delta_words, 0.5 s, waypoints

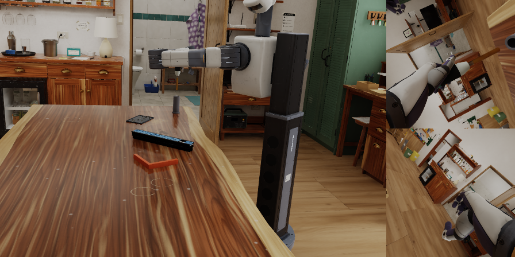R 210 272 2535, -25 87 43, -68 -47 56, 26, tips 16 19 106, 17 76 107, 6 44 74, -10 40 66, -21 39 60. L -119 287 2338, -84 33 42, -47 -7 -88, 0, tips 65 -96 78, 22 -54 95, 5 -47 88, -11 -44 81, -29 -45 76. Base. Camera 574, 1 28 96, 100 -5 0

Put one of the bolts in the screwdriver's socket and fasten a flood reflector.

R near 1 open 1t500501500m500500499r500501500l500500500 L up 1 tipaway 0t499501502i499501497m500501495r500501497l500501499 B501499500
